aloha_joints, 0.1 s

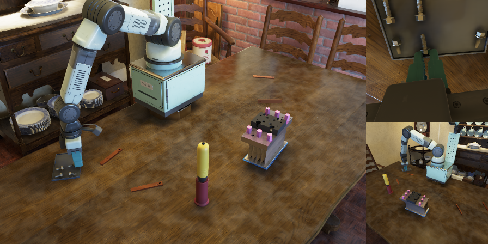R joints 75 60 -14 99 29 25 12, 43 -517 28, 0 0 -100, -85 52 0, 10. Camera 1024 -1010 877, -57 61 -55, 73 68 0
[1.305, 1.047, -0.240, 1.726, 0.513, 0.432, 0.217, 0.10]

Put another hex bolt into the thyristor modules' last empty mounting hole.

[1.285, 0.972, -0.246, 1.766, 0.508, 0.487, 0.230, 0.00]
